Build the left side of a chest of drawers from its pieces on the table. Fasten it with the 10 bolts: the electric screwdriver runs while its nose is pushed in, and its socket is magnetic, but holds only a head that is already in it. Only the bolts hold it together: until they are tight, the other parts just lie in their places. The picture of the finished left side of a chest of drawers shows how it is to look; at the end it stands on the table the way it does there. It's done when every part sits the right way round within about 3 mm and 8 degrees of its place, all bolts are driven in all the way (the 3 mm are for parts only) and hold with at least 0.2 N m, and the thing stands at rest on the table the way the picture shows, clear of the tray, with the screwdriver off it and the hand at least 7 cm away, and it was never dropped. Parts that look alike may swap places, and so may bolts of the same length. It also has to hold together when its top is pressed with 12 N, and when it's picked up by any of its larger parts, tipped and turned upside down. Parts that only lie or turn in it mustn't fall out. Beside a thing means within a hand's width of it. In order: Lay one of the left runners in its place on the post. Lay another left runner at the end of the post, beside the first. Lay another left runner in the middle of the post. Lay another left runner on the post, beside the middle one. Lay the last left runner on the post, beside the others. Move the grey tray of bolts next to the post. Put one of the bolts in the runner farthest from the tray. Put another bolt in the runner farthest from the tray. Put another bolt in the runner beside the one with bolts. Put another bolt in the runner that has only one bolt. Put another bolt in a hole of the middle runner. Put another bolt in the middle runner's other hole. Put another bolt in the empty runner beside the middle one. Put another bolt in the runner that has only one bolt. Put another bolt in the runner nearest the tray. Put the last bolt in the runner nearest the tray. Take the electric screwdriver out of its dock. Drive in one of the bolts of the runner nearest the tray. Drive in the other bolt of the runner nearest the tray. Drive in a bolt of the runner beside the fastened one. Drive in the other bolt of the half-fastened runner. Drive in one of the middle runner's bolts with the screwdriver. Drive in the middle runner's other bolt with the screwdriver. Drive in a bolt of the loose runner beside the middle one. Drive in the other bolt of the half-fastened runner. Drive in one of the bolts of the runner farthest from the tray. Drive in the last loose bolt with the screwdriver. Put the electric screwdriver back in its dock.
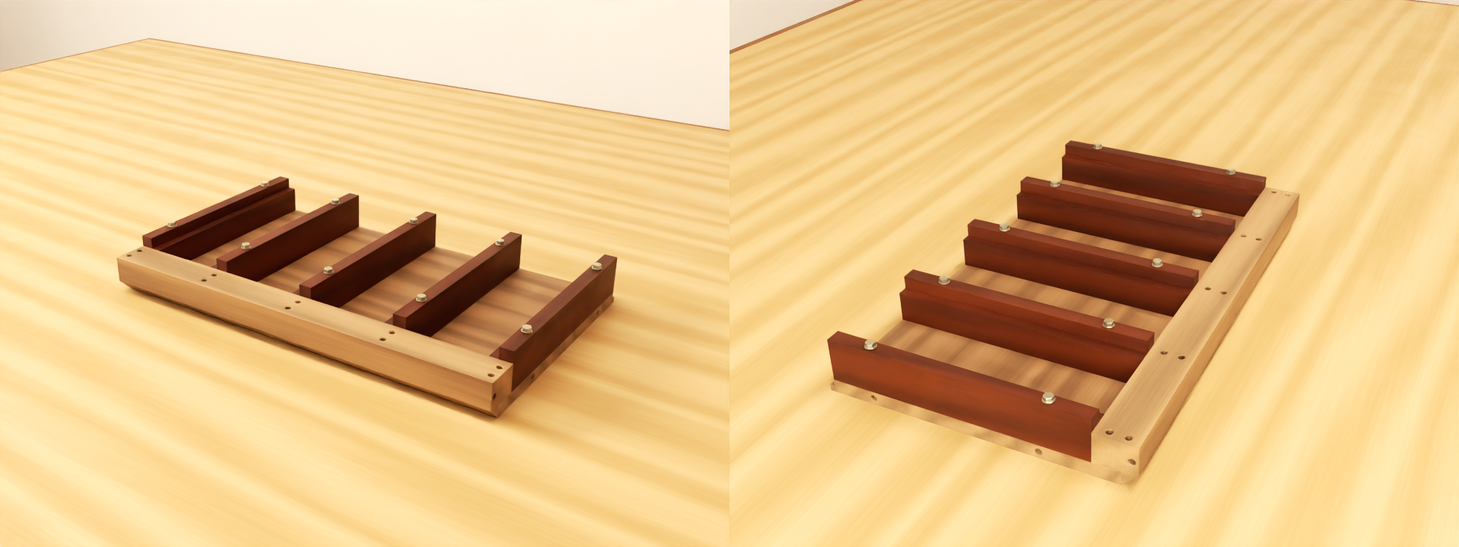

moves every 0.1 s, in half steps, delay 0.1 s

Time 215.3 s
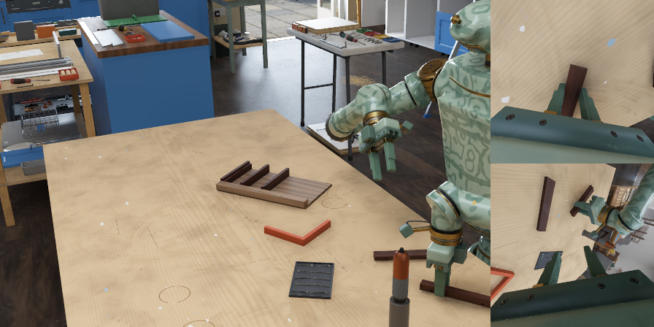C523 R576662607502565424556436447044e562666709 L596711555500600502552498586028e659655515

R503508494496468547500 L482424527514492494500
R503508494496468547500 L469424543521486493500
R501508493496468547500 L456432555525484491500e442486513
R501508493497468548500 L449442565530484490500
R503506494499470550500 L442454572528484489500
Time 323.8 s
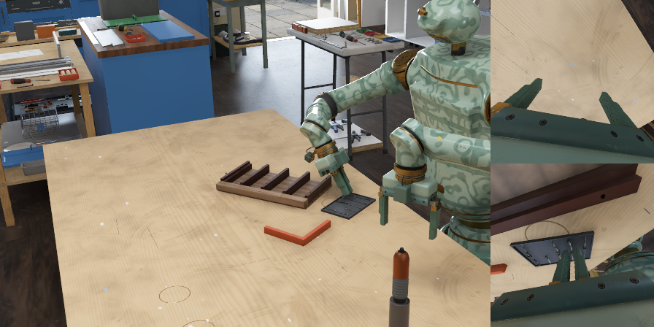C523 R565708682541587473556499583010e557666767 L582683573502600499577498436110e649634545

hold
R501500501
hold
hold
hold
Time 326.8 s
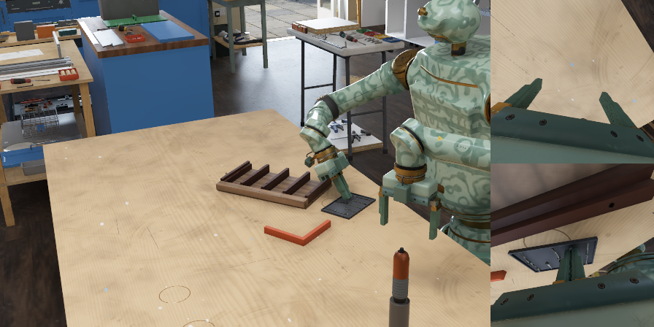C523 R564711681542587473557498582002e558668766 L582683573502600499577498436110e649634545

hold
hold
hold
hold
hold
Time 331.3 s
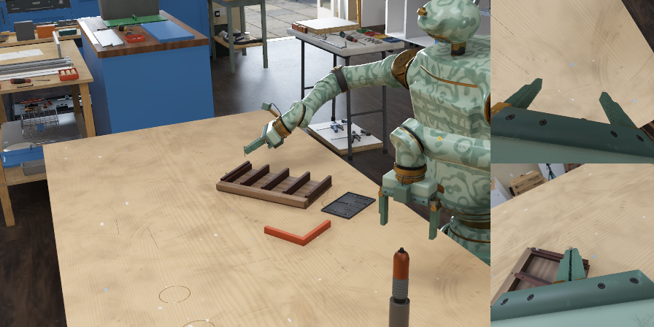C523 R487696743417555510511499599002e573652795 L582683573502600499577498436110e649634545

R501524501
R503512500
hold
R500500500
hold
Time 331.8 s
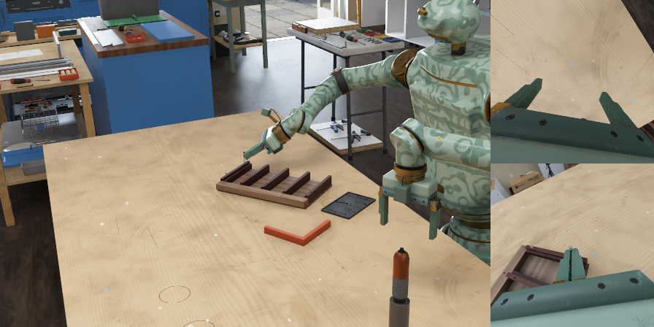C523 R487700743417554510511499599002e573654795 L582683573502600499577498436110e649634545

hold
hold
hold
hold
hold
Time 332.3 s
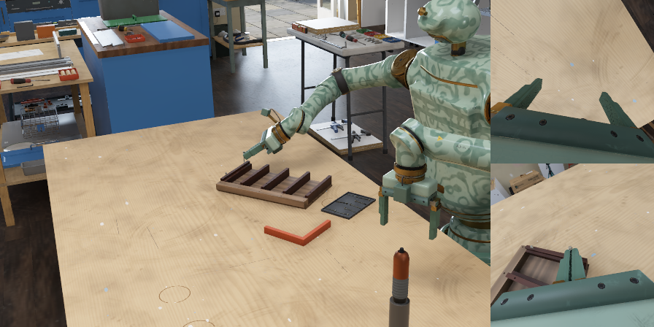C523 R487700743417554510511499599002e573654795 L582683573502600499577498436110e649634545

hold
hold
hold
hold
hold
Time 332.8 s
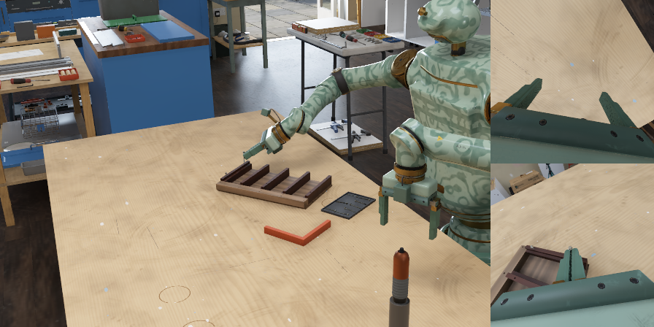C523 R487700743417554510511499599002e573654795 L582683573502600499577498436110e649634545

hold
hold
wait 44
R503500500
R503502500
R501504501
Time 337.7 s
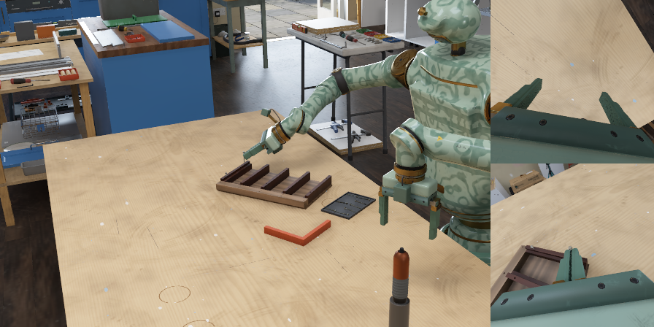C523 R488700743417554510511499599002e573654795 L582683573502600499577498436110e649634545

R500504500
R500504500
hold
R503504500
hold
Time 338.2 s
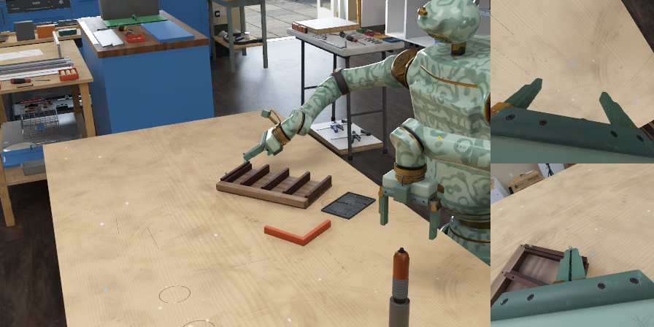C523 R488701743417555510511499599002e573654795 L582683573502600499577498436110e649634545

R500502500
R500502500
R500504500
R500504500
R500504500
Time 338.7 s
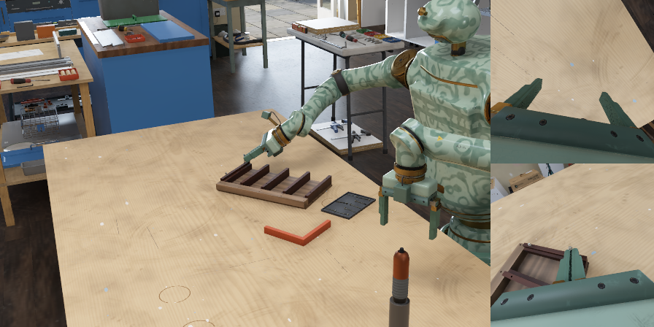C523 R487702743417554510511499599002e573655794 L582683573502600499577498436110e649634545

R503504500
R503504500
hold
hold
R500498500
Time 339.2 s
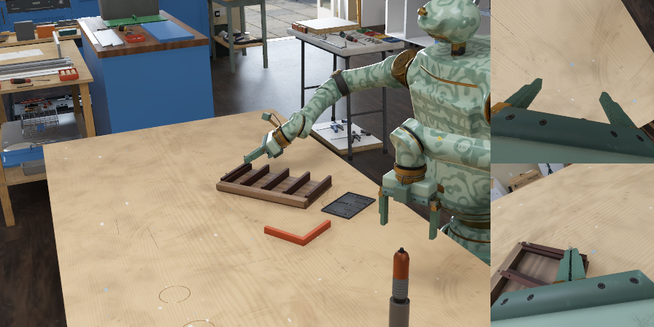C523 R488703743417554510511499599002e573655794 L582683573502600499577498436110e649634545

hold
hold
hold
hold
hold
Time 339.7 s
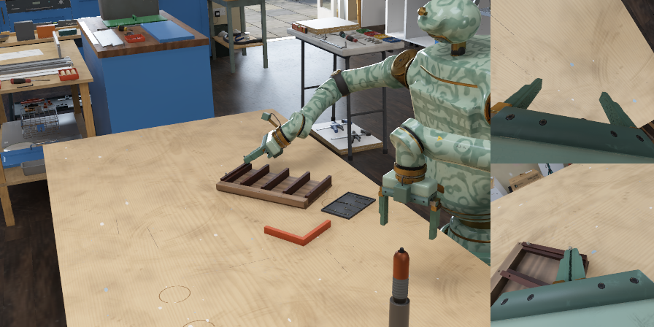C523 R488703743417554510511499599002e573655794 L582683573502600499577498436110e649634545

hold
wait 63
R500498500500500500514
R500498500500500500508
hold
hold
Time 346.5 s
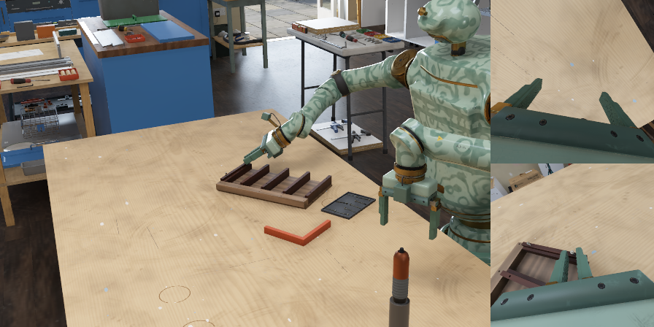C523 R487703743417554510511499599010e573655794 L582683573502600499577498436110e649634545

R503496500
R503484500
R507472496
R523466480497500497500
R544468464494500492500
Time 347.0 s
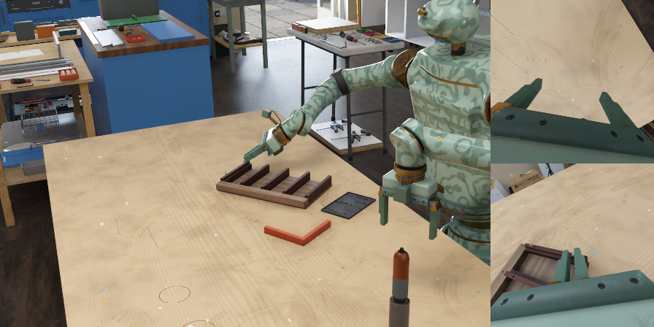C523 R489699742417555510511499599010e573654795 L582683573502600499577498436110e649634545

R562478449487502482500
R576490438482504470500
R583500430474506460500
R587504429472508455500
R587506429473508451500
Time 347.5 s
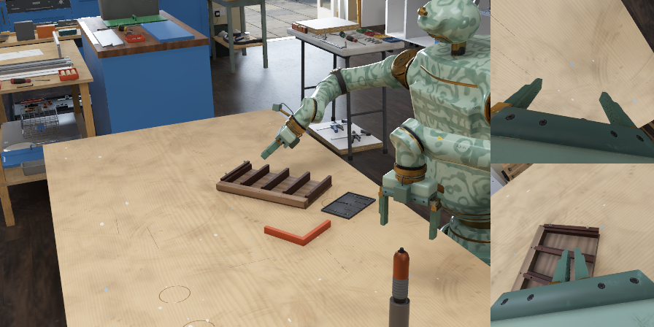C523 R507696727433574501516513598010e570654792 L582683573502600499577498436110e649634545

R587508429474510449500
R589508430476512448500
R592508430476512448500
R592506430479512448500
R593504429483512446500
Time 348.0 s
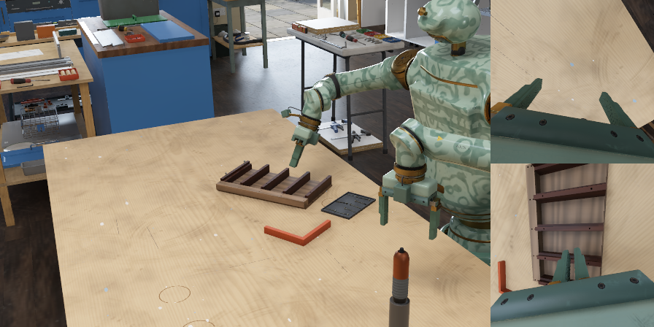C523 R533697706475596485536524590010e563656784 L582683573502600499577498436110e649634545

R593504429484514445500
R593504429486514443500
R593504432488514443500
R593506432491514446500
R589510430494512449500
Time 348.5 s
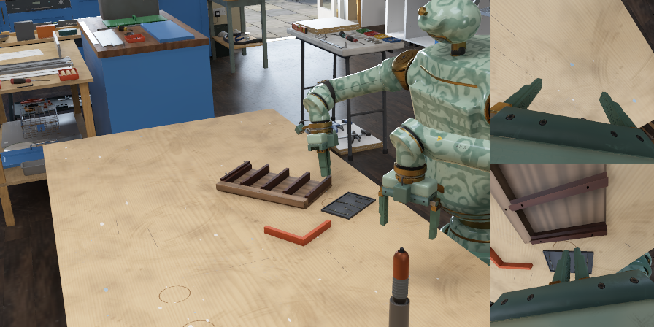C523 R554698689516595475555512583010e557660772 L582683573502600499577498436110e649634545

R583518433496508456500
R569532445497506472500
R552540459499504484500
R530536479
R513528493
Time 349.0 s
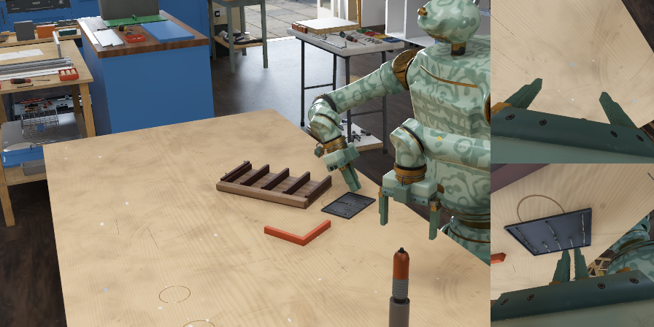C523 R572705675540587471561498579010e557669762 L582683573502600499577498436110e649634545

hold
R500504500
hold
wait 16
R501500501
R501506499
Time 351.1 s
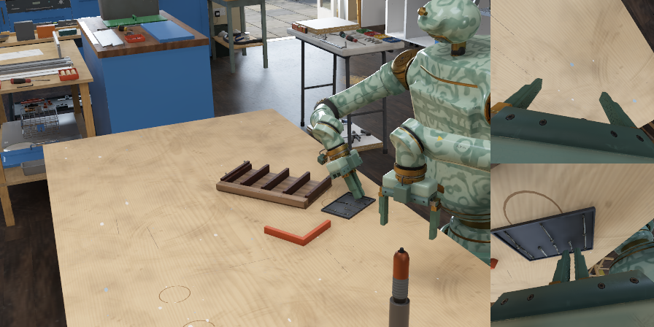C523 R572708675540587471561498579010e557670762 L582683573502600499577498436110e649634545

R501512499500502500500
R501514499500504500500
R500512500500504500500
R500510500
R500508500500502500500
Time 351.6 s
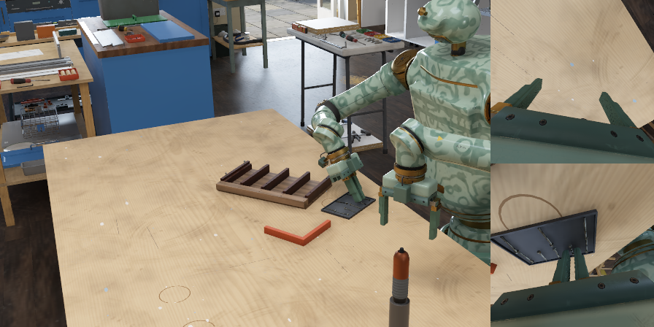C523 R572711674539587470563498578010e559672762 L582683573502600499577498436110e649634545

R500506500
hold
hold
R500502500500500500491
hold
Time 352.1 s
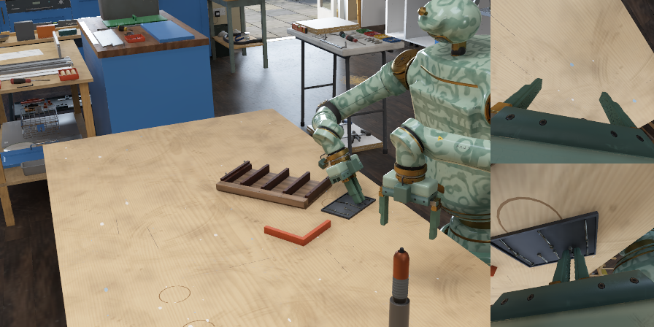C523 R572711674539587470563498577007e559672762 L582683573502600499577498436110e649634545

hold
hold
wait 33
R501500501
R501490501
R500472503501500501500
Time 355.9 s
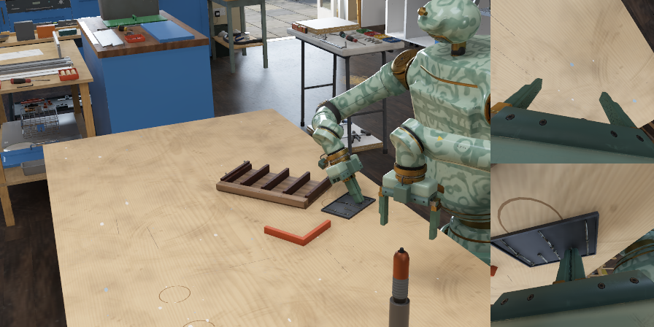C523 R572711674539587470563498577002e558672762 L582683573502600499577498436110e649634545

R487450507501500507500
R470436513503498514500
R444440523507494527500
R422454530511492540500
R411468533516490549500
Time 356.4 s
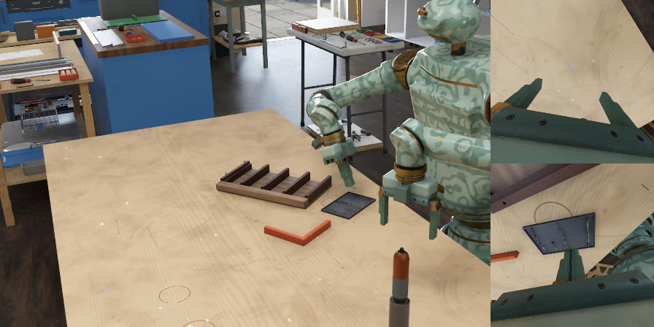C523 R561697679522594475560507579002e553660764 L582683573502600499577498436110e649634545

R408478536517490554500
R407486537520490554500
R407490540521488552500
R407492540524488552500
R407492540524490552500e500500500
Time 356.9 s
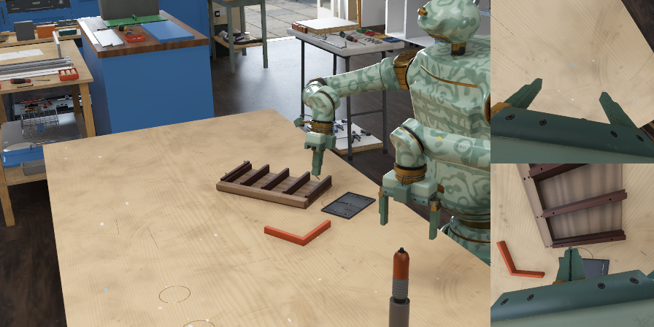C523 R537694689478597493546517587002e550652764 L582683573502600499577498436110e649634545

R407492537527490552500
R408492539528490551500
R408492539530492549500
R410492540531492548500
R408492539533494547500
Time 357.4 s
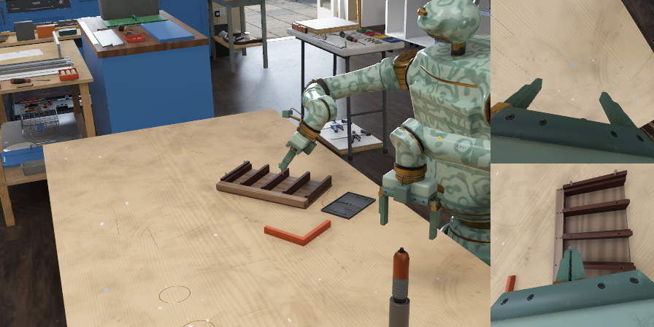C523 R512692699438577513532510594002e551654764 L582683573502600499577498436110e649634545

R405494539533496544500
R411502536526496534500
R422512533516496521500
R448522524507498510500
R472530514
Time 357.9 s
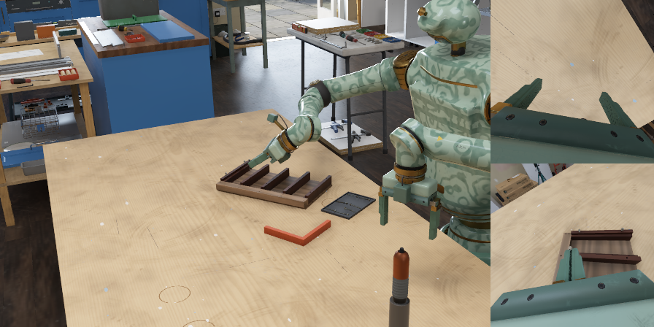C523 R490694708420556524529499596002e551655764 L582683573502600499577498436110e649634545

R490534504
R499528501
R503516500
hold
hold
